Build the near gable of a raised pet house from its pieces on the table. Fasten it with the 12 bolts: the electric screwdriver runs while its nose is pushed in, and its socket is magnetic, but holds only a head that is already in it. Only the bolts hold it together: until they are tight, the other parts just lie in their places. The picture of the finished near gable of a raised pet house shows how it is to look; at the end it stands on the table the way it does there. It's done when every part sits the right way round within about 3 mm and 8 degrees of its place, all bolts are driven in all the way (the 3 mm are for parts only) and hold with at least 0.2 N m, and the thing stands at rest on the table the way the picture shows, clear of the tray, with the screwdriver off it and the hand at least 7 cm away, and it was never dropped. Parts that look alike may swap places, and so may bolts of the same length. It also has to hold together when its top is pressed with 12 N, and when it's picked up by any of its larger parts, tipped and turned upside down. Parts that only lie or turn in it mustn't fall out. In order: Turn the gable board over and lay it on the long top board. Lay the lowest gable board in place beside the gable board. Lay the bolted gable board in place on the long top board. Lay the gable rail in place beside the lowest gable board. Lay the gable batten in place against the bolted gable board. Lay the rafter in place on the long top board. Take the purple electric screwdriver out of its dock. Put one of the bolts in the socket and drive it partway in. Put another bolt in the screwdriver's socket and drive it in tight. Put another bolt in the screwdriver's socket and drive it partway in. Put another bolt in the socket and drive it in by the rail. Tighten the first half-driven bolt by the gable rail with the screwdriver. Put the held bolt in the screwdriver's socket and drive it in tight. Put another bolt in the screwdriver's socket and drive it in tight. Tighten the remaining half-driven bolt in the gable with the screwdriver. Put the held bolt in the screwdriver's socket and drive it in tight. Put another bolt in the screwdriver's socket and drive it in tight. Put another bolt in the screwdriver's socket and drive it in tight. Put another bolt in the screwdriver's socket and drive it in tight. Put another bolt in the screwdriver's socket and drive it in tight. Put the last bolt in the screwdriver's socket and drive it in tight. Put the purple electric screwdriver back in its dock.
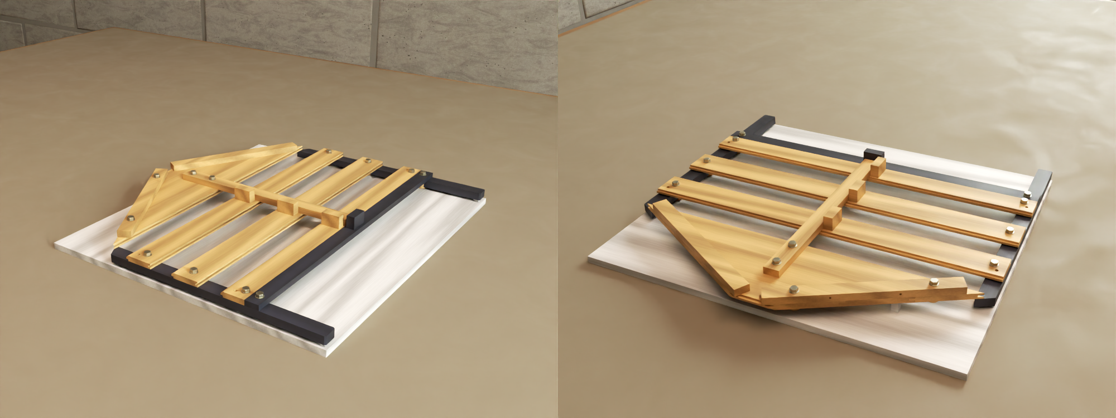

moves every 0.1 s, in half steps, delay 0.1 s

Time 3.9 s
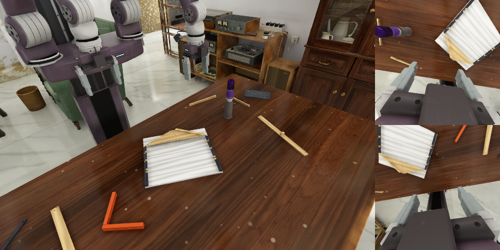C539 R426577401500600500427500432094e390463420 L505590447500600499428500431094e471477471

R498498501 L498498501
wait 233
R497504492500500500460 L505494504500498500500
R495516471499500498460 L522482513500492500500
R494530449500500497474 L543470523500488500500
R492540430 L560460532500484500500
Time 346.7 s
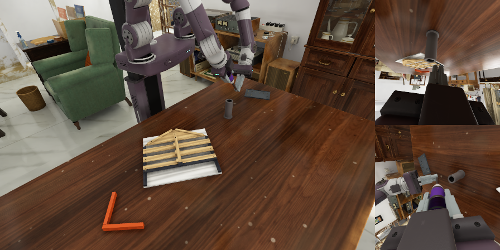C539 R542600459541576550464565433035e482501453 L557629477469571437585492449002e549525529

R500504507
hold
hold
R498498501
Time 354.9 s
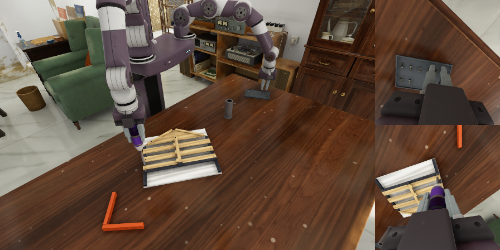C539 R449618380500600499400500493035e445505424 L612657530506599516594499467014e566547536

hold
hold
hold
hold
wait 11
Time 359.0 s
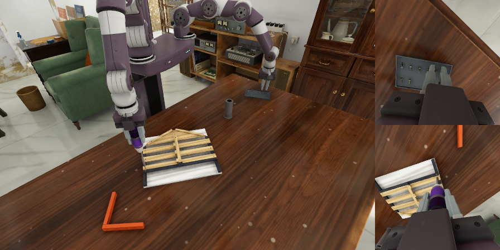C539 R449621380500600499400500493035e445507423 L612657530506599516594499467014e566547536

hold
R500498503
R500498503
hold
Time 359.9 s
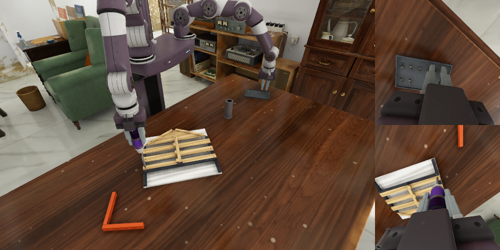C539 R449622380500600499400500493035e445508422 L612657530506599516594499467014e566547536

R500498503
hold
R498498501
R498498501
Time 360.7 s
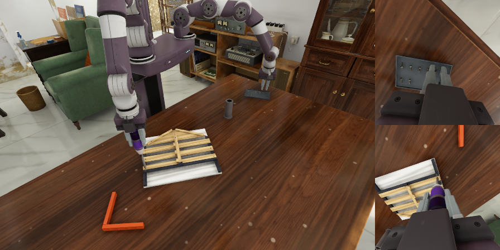C539 R449623380500600499400500493035e445509422 L612657530506599516594499467014e566547536

R500498503
hold
R500498503
hold
R500500503
hold
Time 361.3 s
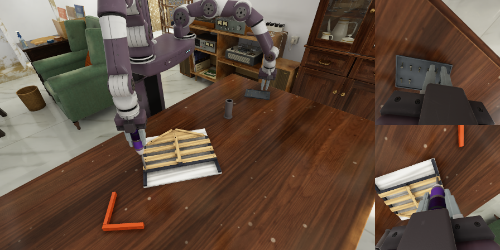C539 R449623380500600499400500493035e446509421 L612657530506599516594499467014e566547536

R500496503
hold
hold
hold
hold
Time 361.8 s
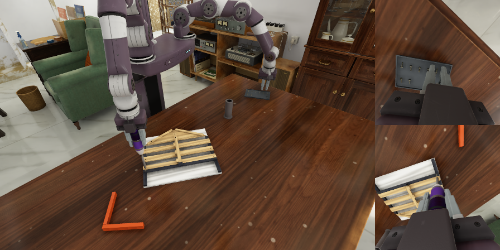C539 R449623380500600499400500493035e446509422 L612657530506599516594499467014e566547536

hold
hold
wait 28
L500502503500500500496
R500500503 L500514503
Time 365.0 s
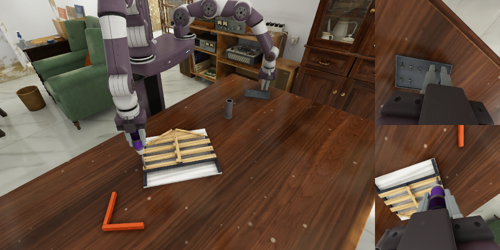C539 R449623380500600499400500493035e446509422 L612657530506599516594499467014e566548536

R500502503 L500526503
R500506503 L500526503
R500508503 L500518500
hold
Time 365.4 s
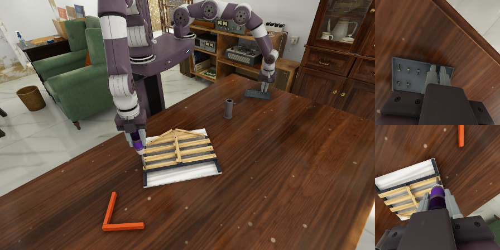C539 R449624381500600499400500493035e446509421 L612662530506599516594500467010e566553535

R501504502 L498500501500500500497
R501504504
hold
R499504506 L500498500500500500497
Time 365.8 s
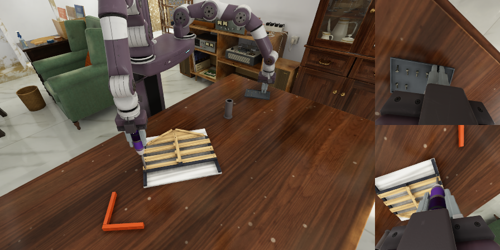C539 R449624381500600498400500493035e446509421 L612663530506599516594500467005e566553535

R496504505
L498498497500500500505
R497504502 L496498495
R498504501 L495498494
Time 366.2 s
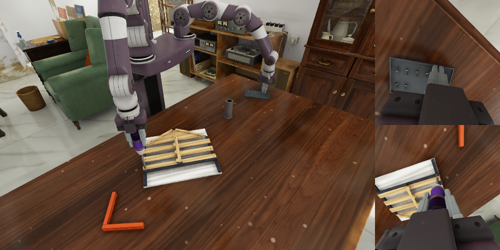C539 R449624381500600498400500493035e445509421 L612663529506599516594500467004e566553535

R500504500 L495500494498500501500
R501502502 L496500495492500503500
R502502503 L499500498484500505500
L499500498482500506500
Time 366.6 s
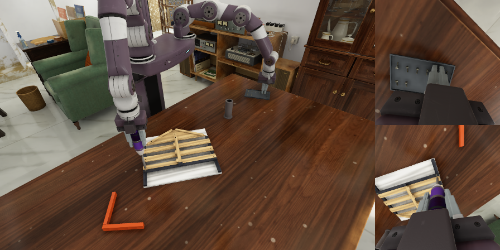C539 R449624380500600499400500493035e446510421 L611663528504599512594500467004e566553536

R499502506 L499500498482500506500
L500502500488500504500
L498502501
L498502501
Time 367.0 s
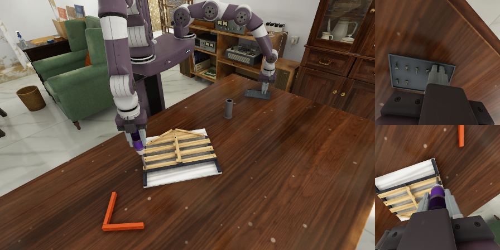C539 R449624381500600498400500493035e446509421 L612663528501600502594500467004e567553539

hold
hold
L498502501500500500495
hold
R500502503
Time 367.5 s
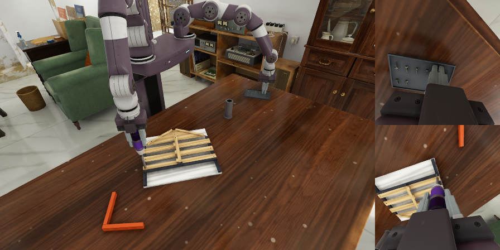C539 R449624381500600498400500493035e446509421 L612663528501600502594500467002e567553539

hold
hold
R500500503
R500496503
hold
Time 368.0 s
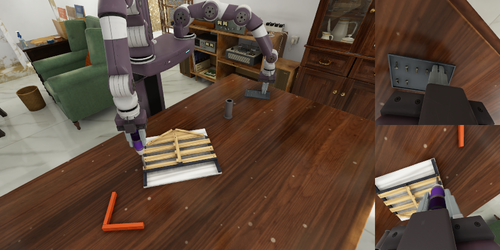C539 R449624381500600499400500493035e446509421 L612663528501600502594500467002e567553539

hold
hold
hold
hold
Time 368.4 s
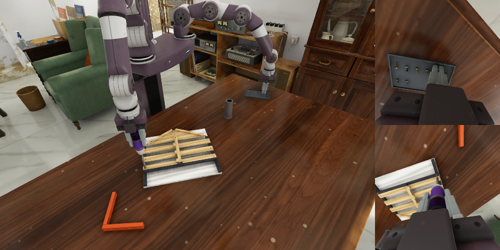C539 R449624381500600499400500493035e446509421 L612663528501600502594500467002e567553539

hold
hold
hold
hold
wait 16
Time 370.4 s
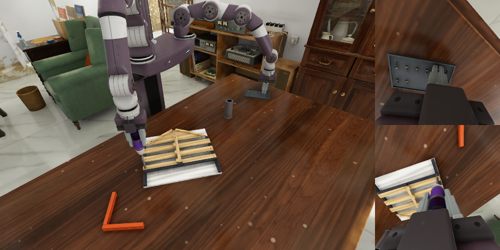C539 R449624381500600499400500493035e446509421 L612663528501600502594500467002e567553539

hold
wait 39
R497498502500500497500 L498488501
R488496501501500492500 L496460498499500498500
R478496501502500483500 L485436481493502498500
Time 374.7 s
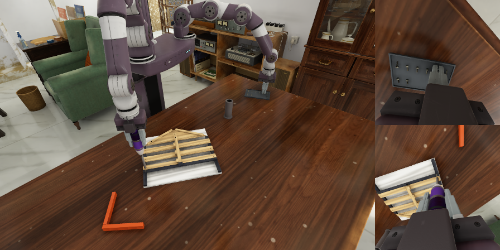C539 R448624381502600499400502493035e444509421 L612660527501600502594499467002e567549539

R470496500503500478500 L468432451483502498500
R464498499502500476500 L453442428474504499500
R462498499502500473500 L441454416468506501500
R459500499502500473500 L435462414465506504500
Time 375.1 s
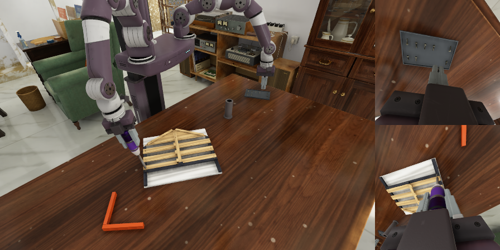C539 R441624380523597501403523493034e433512420 L602647514503599486593492465002e563534536

R457504500502500473500 L429466416464508505500
R462502499501500474500 L425464418462510506500
R469500499498500481500 L422462421463512511500
R479494499497502490500 L418462425462514513500
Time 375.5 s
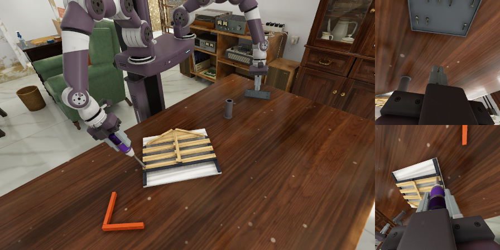C539 R434626379540591502409540493035e422518419 L587640497497593463591487461002e556527533

R490486503 L412462431464514515500
R498472504 L409462436465516519500
R504450505500498500500 L408462445467518523500
R523438507499494498500 L416464456471518522500
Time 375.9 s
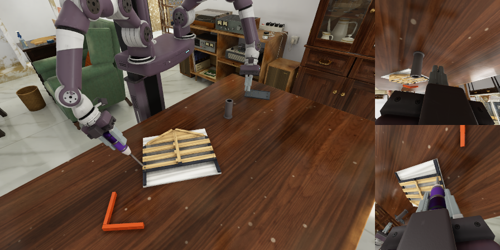C539 R433620379542591501410542493035e422514421 L568632483481580443588489454002e551525531

R556440518499490498500 L435474471479514516500
R585456529499486496500 L457484483486510511500
R599472538498482494500 L474490489492506509500
R603484543498480491500 L486494495
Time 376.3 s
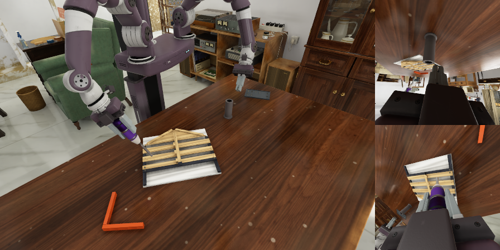C539 R449611384543590504411544484035e431506425 L558629478470571437586491449002e550525529

R598488546497478492500 L493496498
R593488550500478493500 L496498501
R593484553500478493500 L497498502497500500500
R595484556498478491500
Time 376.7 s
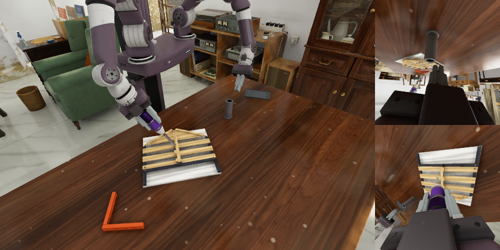C539 R470609393546588510417547470035e442502429 L556629477469571436585491449002e550525529

R597482555500476490500
R592484555501476492500
R588486559501476492500
R584484564503476490500
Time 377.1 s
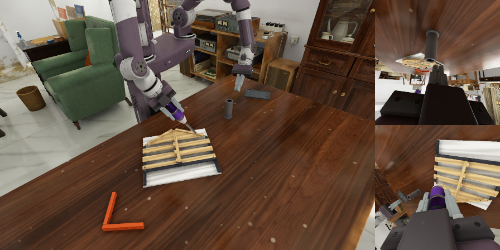C539 R490607405548586518426551456035e453501433 L557629477469570436585491449002e550525529

R583484570503476490500
R583484573503476490500
R585480576504476492500
R581478577506476491500
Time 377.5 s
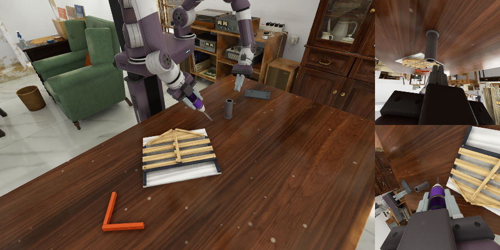C539 R509604419549583528438555445035e462499438 L557629477469570436585491449002e550525529

R578476579506476491500
R575474582507476492500
R573472583507476492500
R569472584507476492500
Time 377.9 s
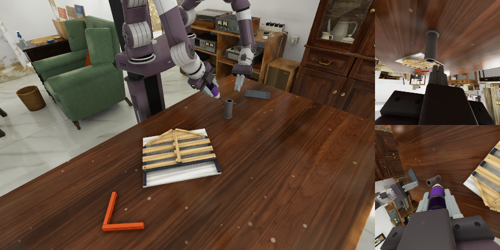C539 R525600436546579540451561437035e471499445 L557629477469570436585491449002e550525529

R563472583507476492500
R552476576506480495500
R536480558505486496500
R522486539505490496500
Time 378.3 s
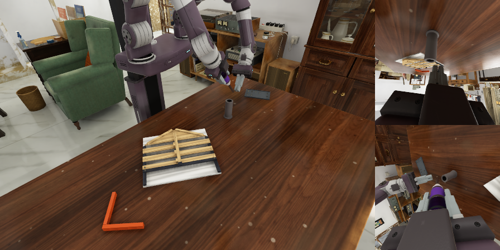C539 R537595451542576549462564433035e478498451 L557629477469570436585491449002e550525529

R510490520
R503494510502498499500
hold
hold
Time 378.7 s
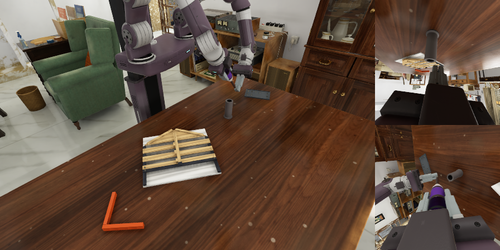C539 R539594454542575551464565433035e479498452 L557629477469570436585491449002e550525529

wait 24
R501500504
R506512511
R508520517
R508518514
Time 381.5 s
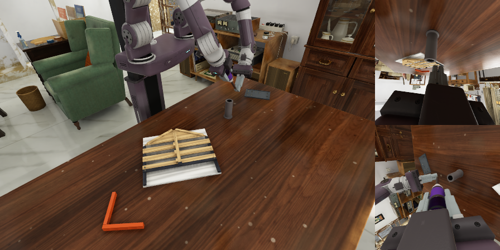C539 R540597456541575551464565433035e481500452 L557629477469570436585491449002e550525529

R504512509
R502506506
R499500506
R499500506 L498496501
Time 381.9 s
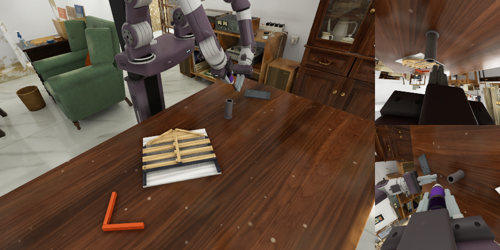C539 R541600457541575551464565433035e482501452 L557629477469570436585491449002e550525529

R499500506
R500500507
hold
R500498507
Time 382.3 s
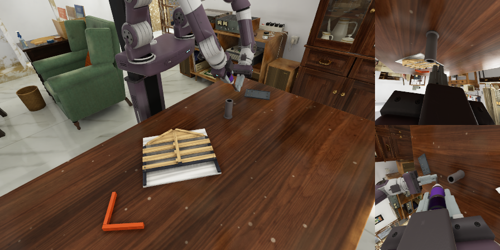C539 R541600458542575551464565433035e482501452 L557629478469571436585491449002e550525529

R500496507
R500496507
R500500507
R502504509
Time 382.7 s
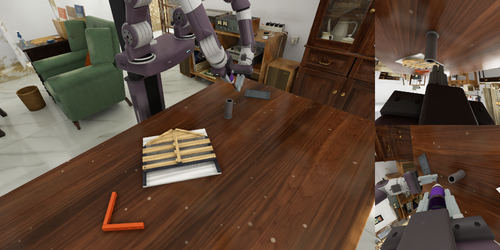C539 R542599458541576551464565433035e482501453 L557629478469571436585491449002e550525529

R502506509
hold
R500504507
R500506507
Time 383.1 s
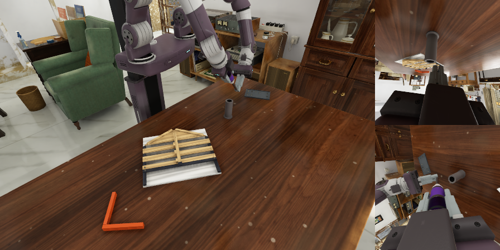C539 R542600459541576551464565433035e483501453 L557629478469571437585491449001e550525529

R498502504
R497496500
R498494497
hold
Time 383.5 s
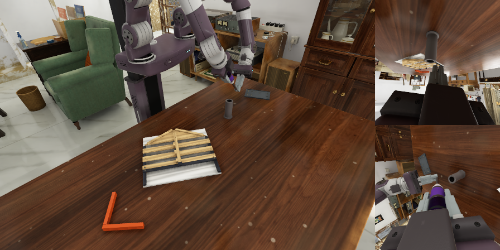C539 R542600458541575551464565433035e482501453 L557629478469571436585491449002e550525529

R498498501
hold
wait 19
L497498500500500500514
L497498500500500500512
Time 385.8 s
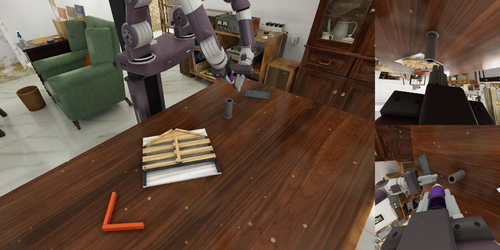C539 R542600458541575551464565433035e482501453 L557629478469571436585491449006e550525529

hold
hold
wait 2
R495490496 L501500504502500499500
R488476484 L509508516506500495500
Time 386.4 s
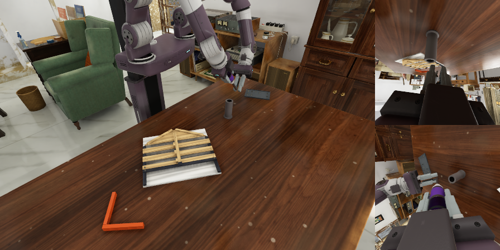C539 R542600458541575551464565433035e482501453 L557629477469571436585491449014e550525529

R481468469498502501500 L520512523513498490500
R483480455491506504500 L532514526516494488500
R488498438483512508500 L547516525518490487500
R491514419477516513500 L568524534522486483500
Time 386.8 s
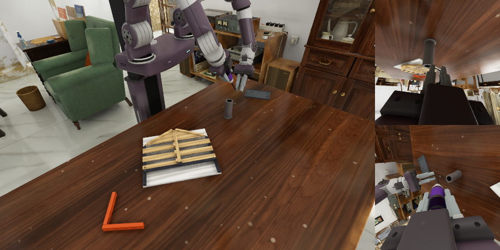C539 R539596451541578546461561431035e478498451 L563631482476578442586490450014e551524530

R489522403475518517500 L585528543529484478500
R483524398473518521500 L593530553533484477500
R474526397471518522500 L594530561536484478500
R469524400473518523500 L592528568537486482500
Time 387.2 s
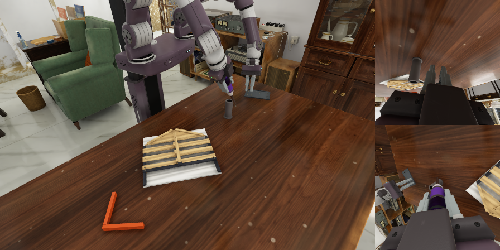C539 R536601430534590526445542428034e479500447 L581638491493591458590487458014e554526531

R464522399477516525500 L588526573538488484500
R459522400478514527500 L582526578539488488500
R455524401479514529500 L578524579538490491500
R451528406482512529500 L575522586540492493500
